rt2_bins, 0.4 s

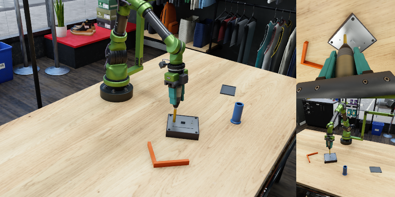R 397 -71 147, 14 -1 -99, 11 99 0, 38. Camera 931 -1023 732, -51 72 -48, 80 60 5

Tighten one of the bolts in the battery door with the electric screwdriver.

0 128 128 128 128 128 128 254
